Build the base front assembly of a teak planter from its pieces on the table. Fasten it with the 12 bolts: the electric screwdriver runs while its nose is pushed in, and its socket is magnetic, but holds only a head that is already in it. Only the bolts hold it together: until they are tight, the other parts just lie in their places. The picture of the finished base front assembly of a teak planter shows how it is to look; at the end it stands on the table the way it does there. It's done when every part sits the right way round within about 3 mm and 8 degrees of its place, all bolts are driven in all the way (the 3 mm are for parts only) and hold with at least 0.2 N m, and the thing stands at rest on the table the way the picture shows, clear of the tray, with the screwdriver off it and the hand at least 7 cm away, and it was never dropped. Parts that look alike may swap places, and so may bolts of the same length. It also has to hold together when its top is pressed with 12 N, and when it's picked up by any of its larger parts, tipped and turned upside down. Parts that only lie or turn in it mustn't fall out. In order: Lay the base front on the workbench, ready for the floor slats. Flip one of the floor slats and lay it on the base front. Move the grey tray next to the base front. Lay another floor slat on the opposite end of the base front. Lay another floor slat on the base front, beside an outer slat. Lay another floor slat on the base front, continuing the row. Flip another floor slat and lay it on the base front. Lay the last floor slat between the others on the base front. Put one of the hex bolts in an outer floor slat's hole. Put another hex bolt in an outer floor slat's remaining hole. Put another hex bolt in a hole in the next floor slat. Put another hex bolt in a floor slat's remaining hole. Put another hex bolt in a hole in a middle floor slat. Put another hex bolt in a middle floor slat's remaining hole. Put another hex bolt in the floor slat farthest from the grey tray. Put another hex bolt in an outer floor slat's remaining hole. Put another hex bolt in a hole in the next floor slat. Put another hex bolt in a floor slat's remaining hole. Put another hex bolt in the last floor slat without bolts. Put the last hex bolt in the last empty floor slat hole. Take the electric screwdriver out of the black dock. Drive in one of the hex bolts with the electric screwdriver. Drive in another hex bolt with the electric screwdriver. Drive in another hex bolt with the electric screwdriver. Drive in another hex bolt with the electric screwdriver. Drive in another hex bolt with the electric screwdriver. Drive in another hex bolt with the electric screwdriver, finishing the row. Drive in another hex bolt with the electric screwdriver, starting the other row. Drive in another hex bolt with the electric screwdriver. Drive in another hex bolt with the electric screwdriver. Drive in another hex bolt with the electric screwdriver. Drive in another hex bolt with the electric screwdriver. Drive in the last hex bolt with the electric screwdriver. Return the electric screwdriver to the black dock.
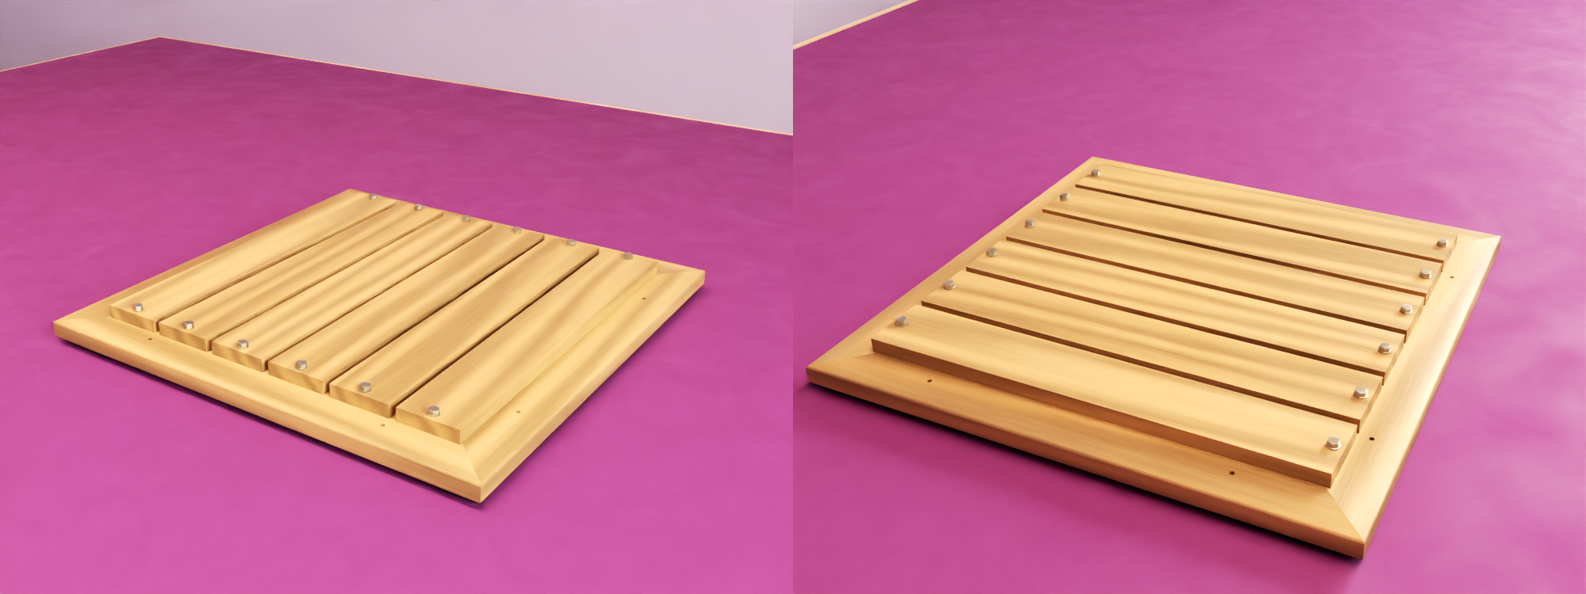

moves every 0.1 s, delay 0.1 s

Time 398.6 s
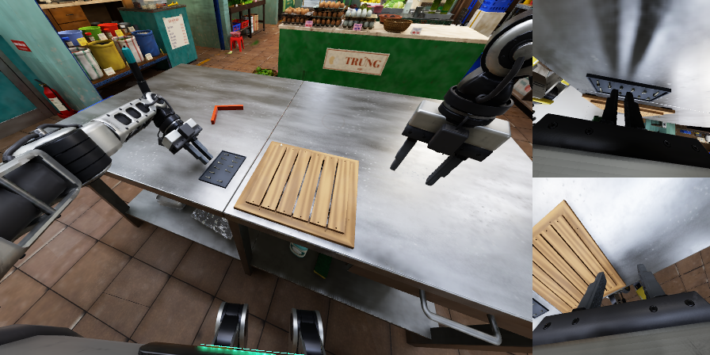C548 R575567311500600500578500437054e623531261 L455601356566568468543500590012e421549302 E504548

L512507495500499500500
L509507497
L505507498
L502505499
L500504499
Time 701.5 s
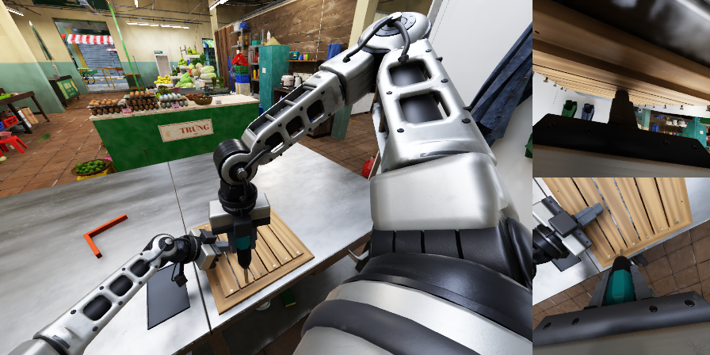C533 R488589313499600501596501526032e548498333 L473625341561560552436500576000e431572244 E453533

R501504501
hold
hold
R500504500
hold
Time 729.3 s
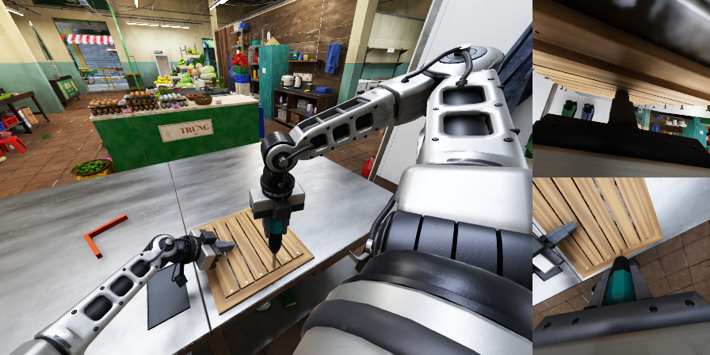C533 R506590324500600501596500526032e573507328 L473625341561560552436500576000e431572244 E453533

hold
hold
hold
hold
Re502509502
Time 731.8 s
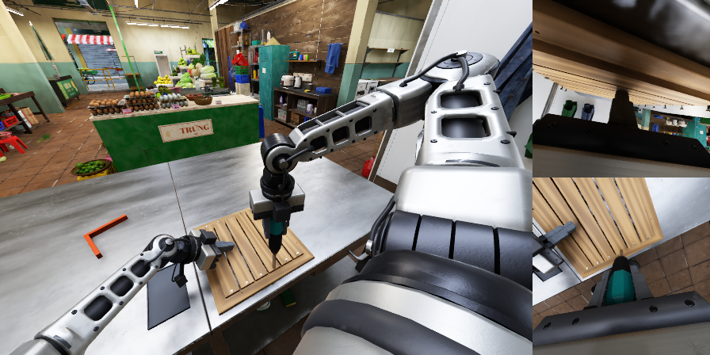C533 R506590324500600501596500526032e573509328 L473625341561560552436500576000e431572244 E453533

R500499500
R500497500
R500496500
R499496500
R499495499
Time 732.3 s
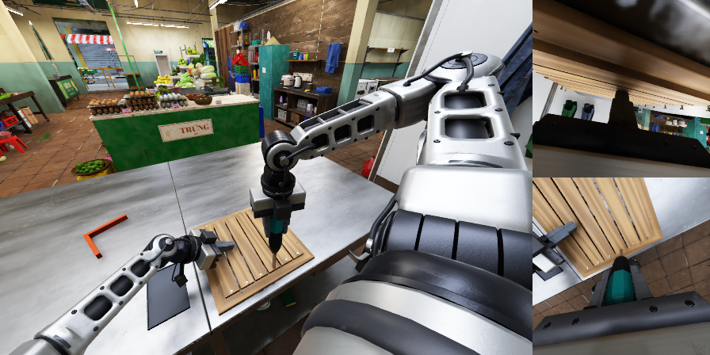C533 R507589324500600501596500526032e574509328 L473625341561560552436500577000e431572244 E453533

hold
R500499500
hold
hold
hold
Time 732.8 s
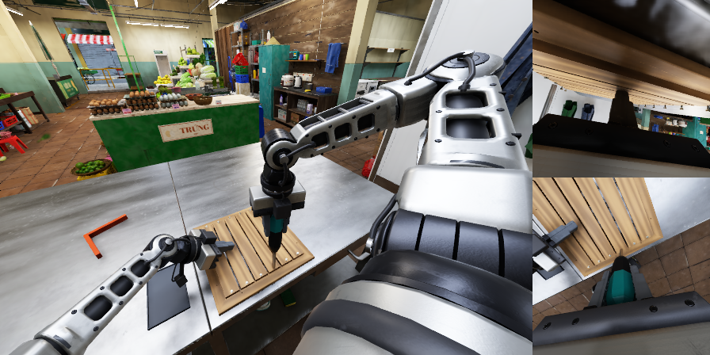C533 R506588324499600500596500526032e575509327 L473625341561560552436500576000e431572244 E453533

R500502500
R500504500
R500505500
R500506501
hold
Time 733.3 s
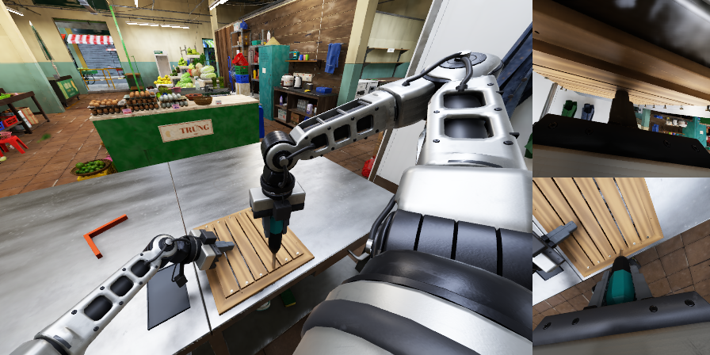C533 R506590324500600501596500526032e574509328 L473625341561560552436500576000e431572244 E453533

R500504500
hold
hold
R500504500
hold
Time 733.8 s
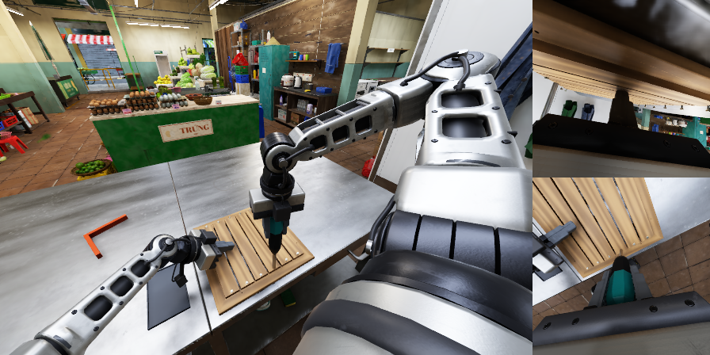C533 R506590324500600501596500527032e573509328 L473625341561560552436500576000e431572244 E453533

hold
hold
R499504500
hold
R500504500
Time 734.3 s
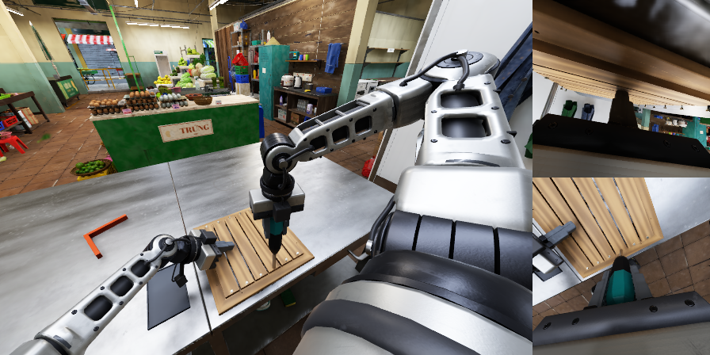C533 R506590324500600501596500526032e573509328 L473625341561560552436500576000e431572244 E453533

hold
hold
hold
R499504500
hold
hold
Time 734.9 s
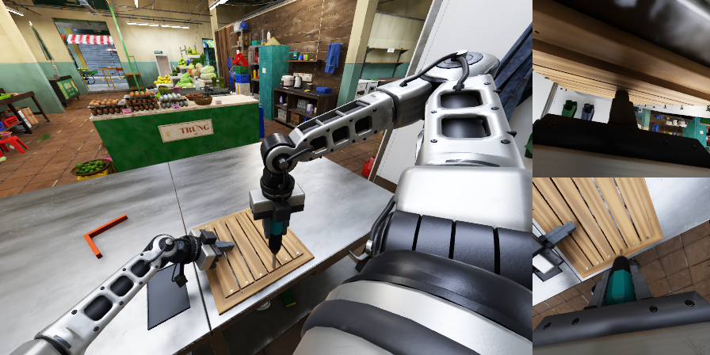C533 R506590324500600501596500526032e573509328 L473625341561560552436500576000e431572244 E453533

R500504500
hold
hold
hold
hold
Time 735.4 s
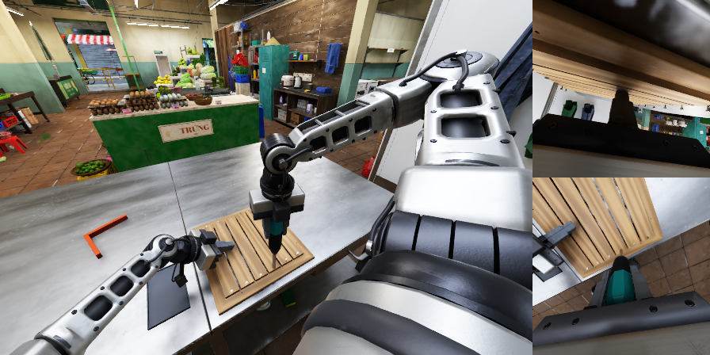C533 R506590324500600501596500526032e573509328 L473625341561560552436500576000e431572244 E453533

hold
hold
hold
hold
hold
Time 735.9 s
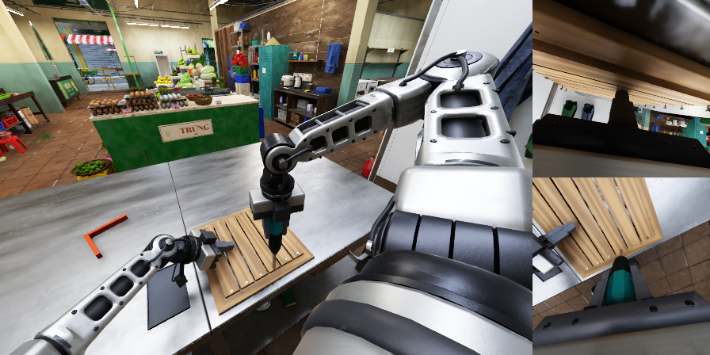C533 R506590324500600501596500526032e573509328 L473625341561560552436500576000e431572244 E453533

hold
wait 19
R500503500
R500501500
R500496500
R500491500
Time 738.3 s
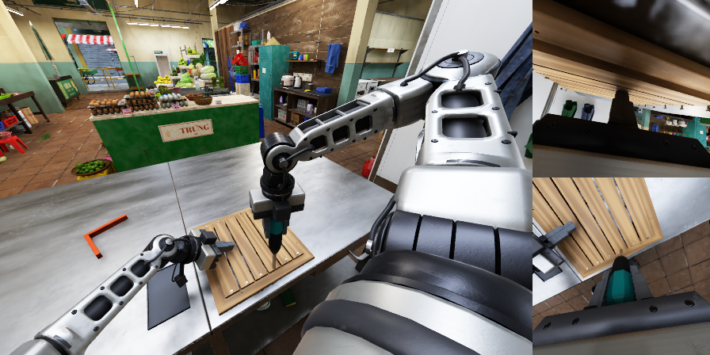C533 R506589324500600501596500526032e574509328 L473625341561560552436500577000e431572244 E453533

R499487500
R499483500
R503486502
R507492505
R513497508
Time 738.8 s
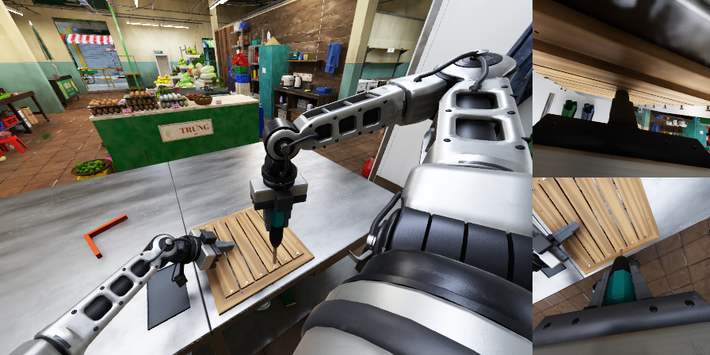C533 R508583325499600500596501526032e578510326 L473625341561560552436500576000e431572244 E453533

R518499511
R518502511
R514504509
R509504506
R504502502
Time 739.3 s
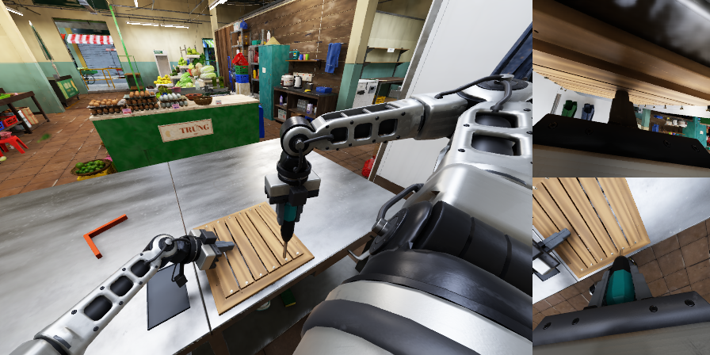C533 R515584329499600500596501526032e586517322 L473625341561560552436500576000e431572244 E453533

R501501501
R500500500
hold
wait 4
R500501500
R500504500
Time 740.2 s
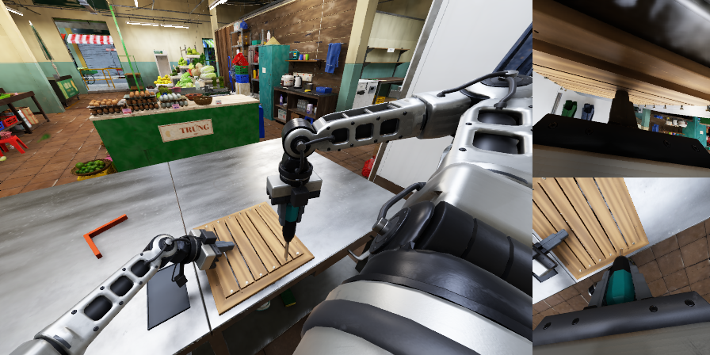C533 R516585329500600501596500526032e586515321 L473625341561560552436500576000e431572244 E453533

R500505500
R500505500
R500505500
R500505500
R500506500
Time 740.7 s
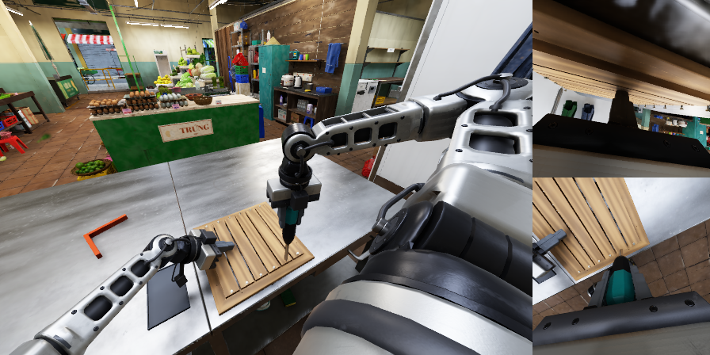C533 R516587329500600501596500526032e586517322 L473625341561560552436500576000e431572244 E453533

hold
hold
hold
R500504500
R499505499
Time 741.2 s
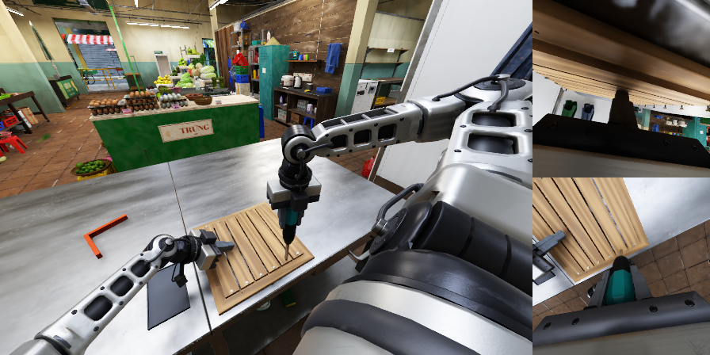C533 R516588330500600502596499526032e586517322 L473625341561560552436500576000e431572244 E453533

hold
R498504500
hold
hold
hold
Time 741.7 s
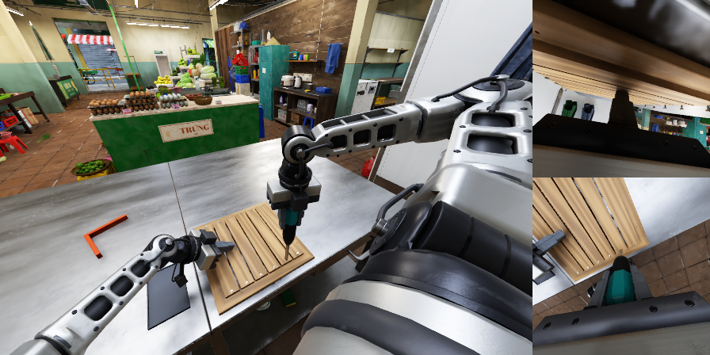C533 R516588330500600501596500526032e586517322 L473625341561560552436500576000e431572244 E453533

hold
R498505501
hold
hold
hold
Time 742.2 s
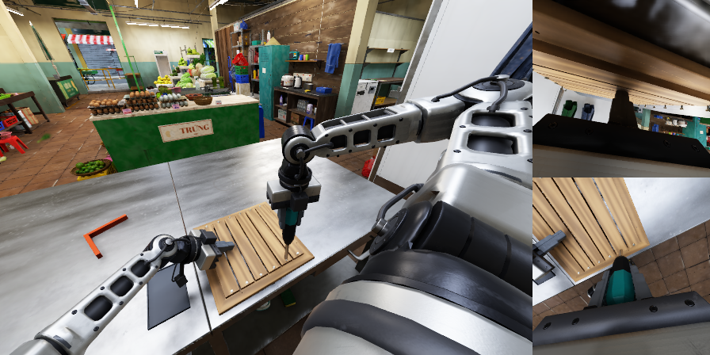C533 R516588330500600501596499526032e586517322 L473625341561560552436500576000e431572244 E453533

hold
hold
hold
hold
hold
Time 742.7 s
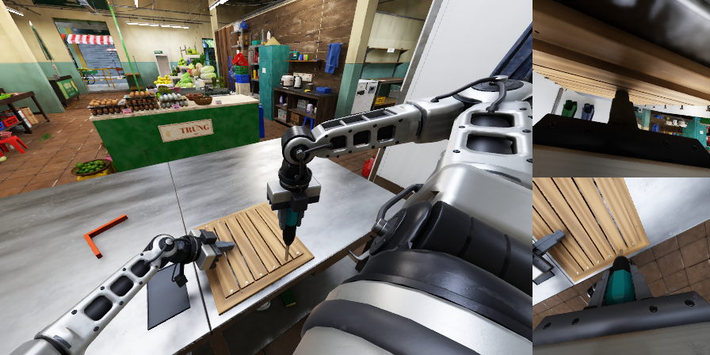C533 R516589329500600501596500526032e586517322 L473625341561560552436500576000e431572244 E453533

R499504500
R499505500
hold
hold
R499504500
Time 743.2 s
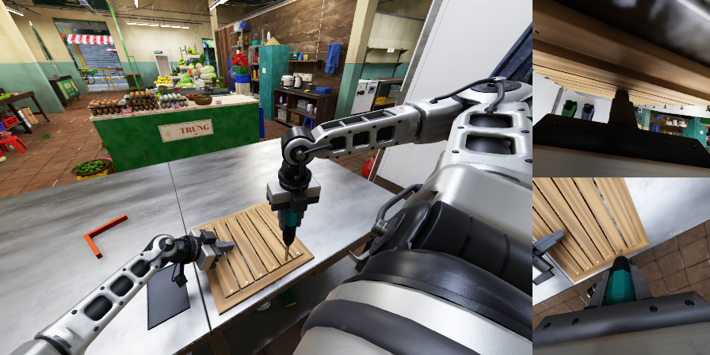C533 R516589329500600501596500526032e586517322 L473625341561560552436500576000e431572244 E453533

R499505500
hold
hold
hold
hold
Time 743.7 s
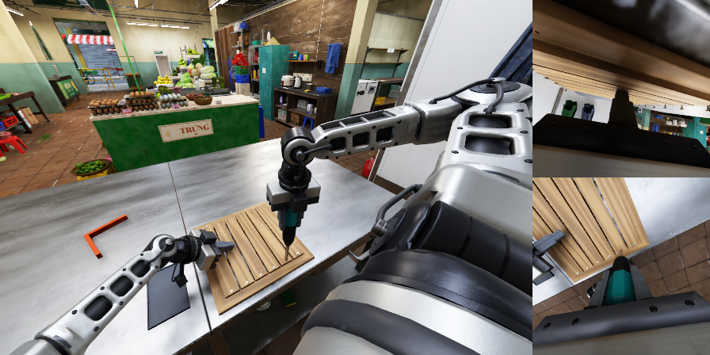C533 R516589329500600501596500526032e586518323 L473625341561560552436500576000e431572244 E453533

R500505500
hold
hold
hold
R499505500
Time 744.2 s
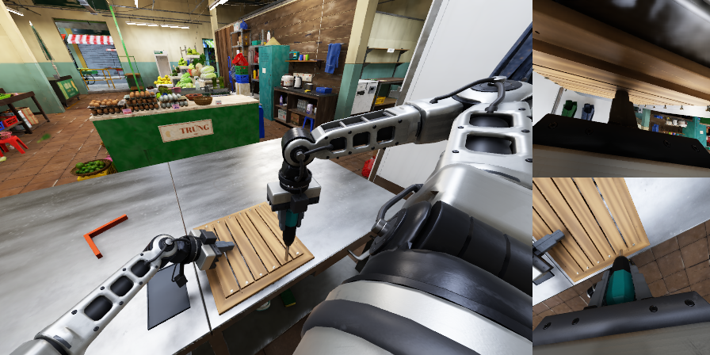C533 R516589329500600501596500526032e586517322 L473625341561560552436500576000e431572244 E453533

hold
hold
hold
R499505500
hold
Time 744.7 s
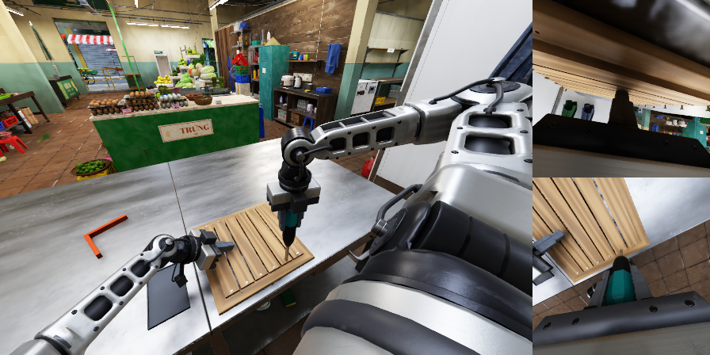C533 R516590329500600501596500526032e586518323 L473625341561560552436500576000e431572244 E453533

hold
R500505500
hold
hold
hold
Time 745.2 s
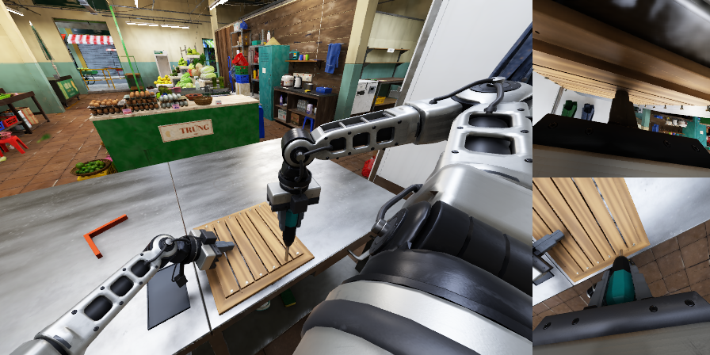C533 R516590329500600501596500526032e586517322 L473625341561560552436500576000e431572244 E453533

hold
hold
hold
hold
hold
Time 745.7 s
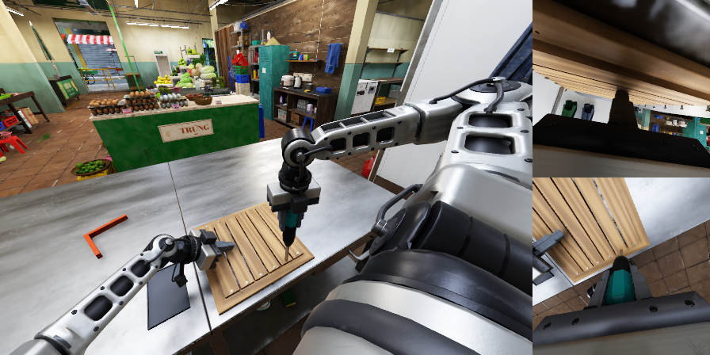C533 R516590329500600501596500526032e586517322 L473625341561560552436500576000e431572244 E453533

hold
R499505500
hold
hold
hold
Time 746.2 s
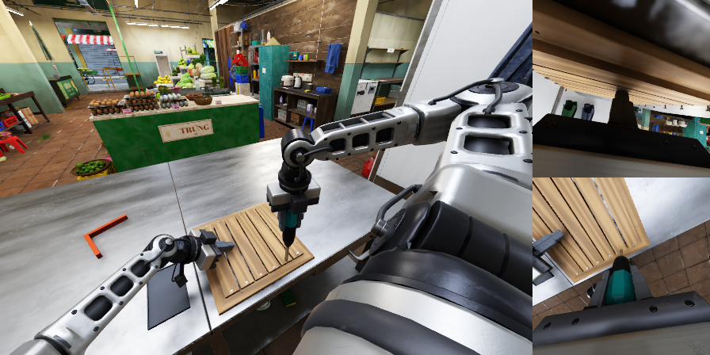C533 R516590329500600501596500526032e586518323 L473625341561560552436500576000e431572244 E453533

hold
hold
hold
hold
hold
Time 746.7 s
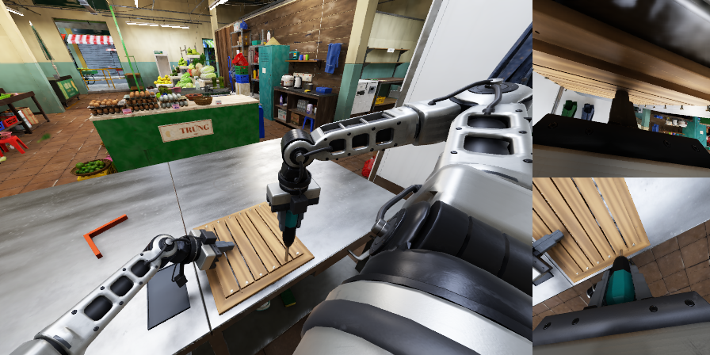C533 R516590329500600501596500526032e586518323 L473625341561560552436500576000e431572244 E453533

hold
R499505500
hold
hold
hold
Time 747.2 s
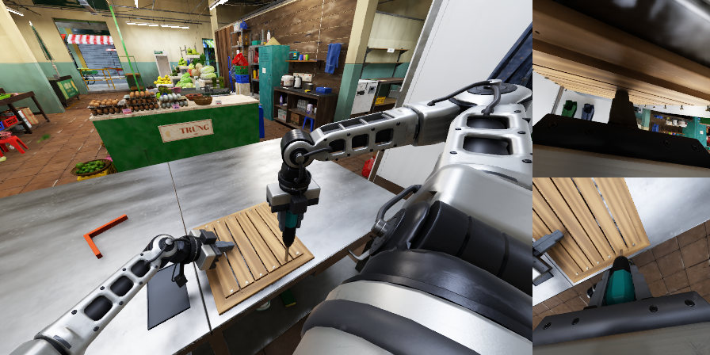C533 R516590329500600501596500526032e585518323 L473625341561560552436500576000e431572244 E453533

hold
hold
Re504520501
hold
hold
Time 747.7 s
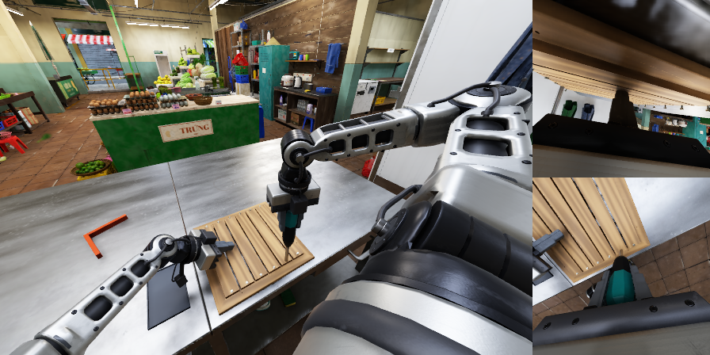C533 R516590330500600501596500526032e586521323 L473625341561560552436500576000e431572244 E453533

hold
hold
hold
R500505500
hold
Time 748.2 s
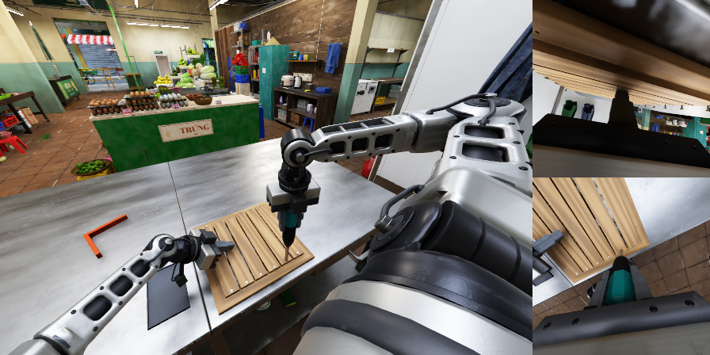C533 R516590329500600501596500526032e587523323 L473625341561560552436500576000e431572244 E453533

hold
R499504500
hold
R499505500
hold
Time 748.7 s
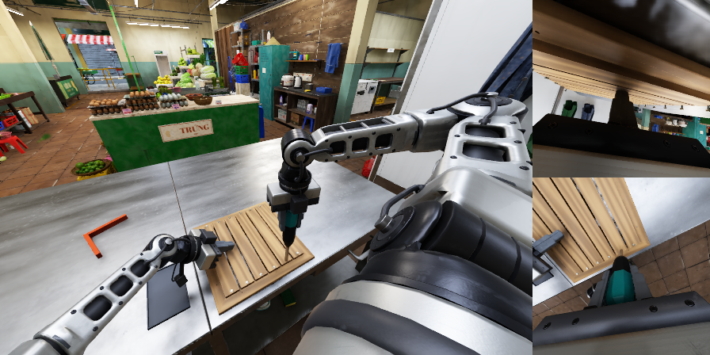C533 R516590330500600501596500526032e587523323 L473625341561560552436500576000e431572244 E453533

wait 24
R499504500
R499502500
R499498500
R500492500
R500488500
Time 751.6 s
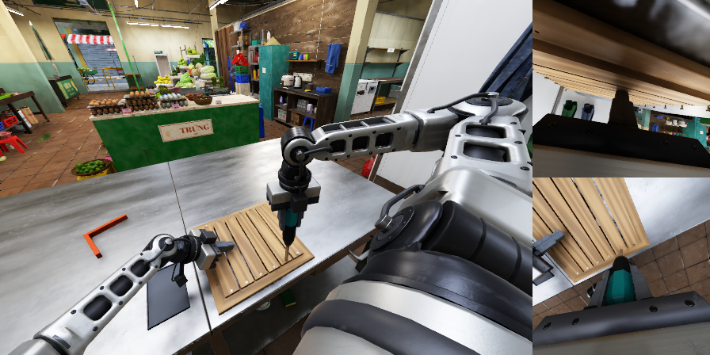C533 R516589329500600501597500526032e587523323 L473625341561560552436500577000e431572244 E453533

R499484500
R502485502
R506491504
R511496506
R517499509
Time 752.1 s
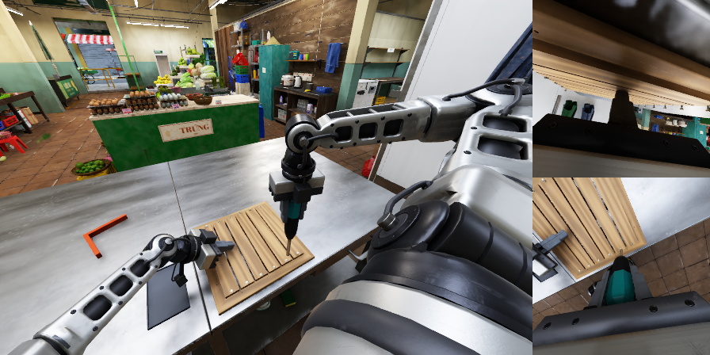C533 R517583330499600500596500526032e588518320 L473625341561560552436500576000e431572244 E453533

R519500511
R516503509
R510504506
R505503502
R501501501
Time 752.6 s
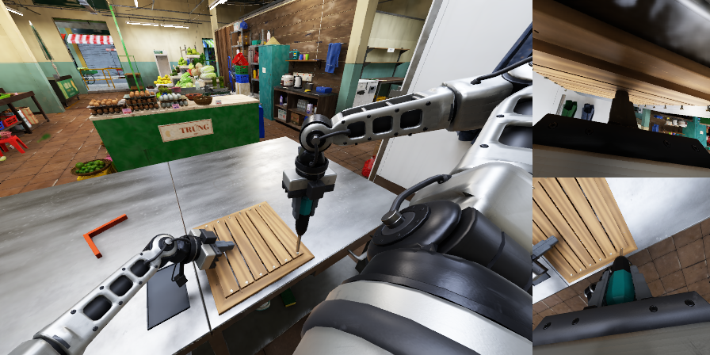C533 R525585334499600500596500526032e591509313 L473625341561560552436500576000e431572244 E453533

hold
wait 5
R500501500
R500503500
R500505499
R500505500
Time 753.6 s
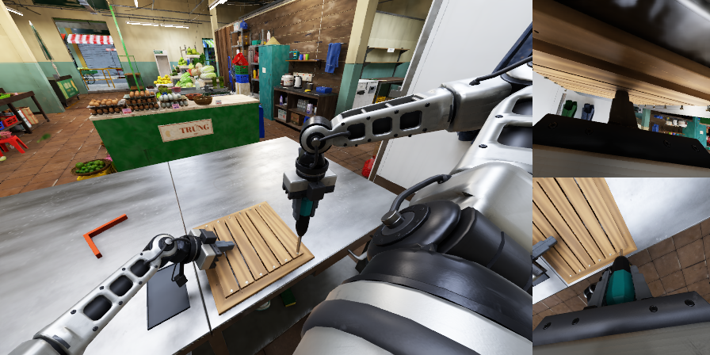C533 R525586334500600501596500526032e591509313 L473625341561560552436500576000e431572244 E453533

R500505500
R500506500
hold
hold
hold
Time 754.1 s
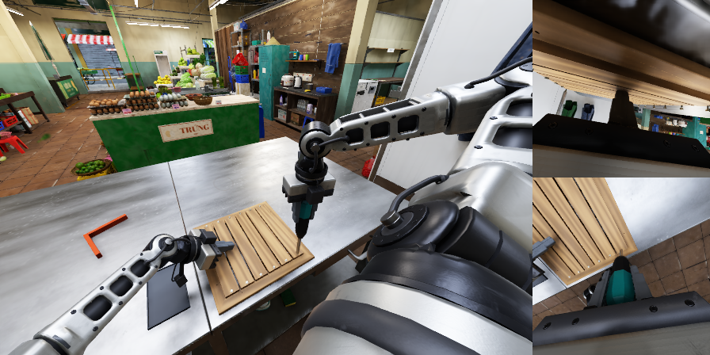C533 R525588335499600501596500526032e591510314 L473625341561560552436500576000e431572244 E453533

R501505499
hold
hold
hold
R500504499
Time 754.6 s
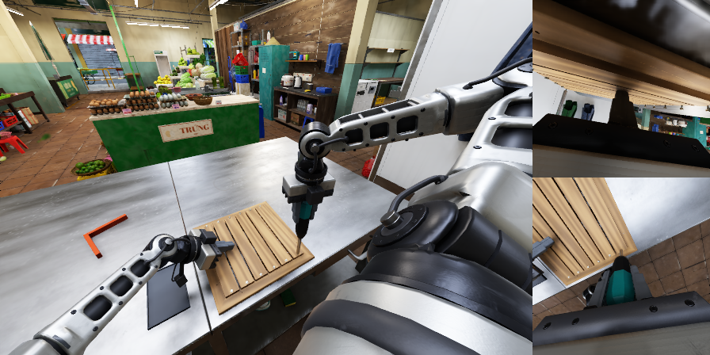C533 R525588335500600502596500526032e591510314 L473625341561560552436500576000e431572244 E453533

R499504499
R499505499
hold
hold
R500505500
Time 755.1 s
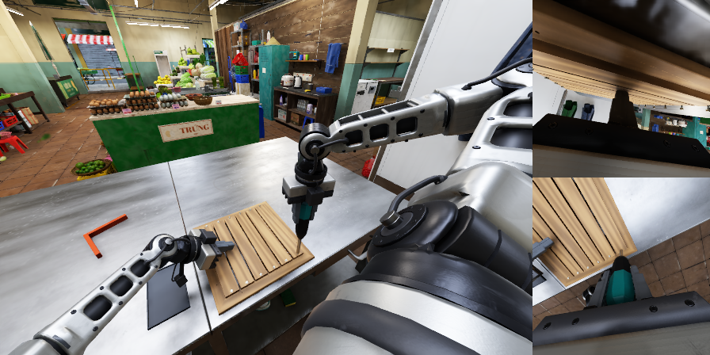C533 R525589335500600502596499526032e590510315 L473625341561560552436500576000e431572244 E453533

hold
hold
R499505499
hold
hold
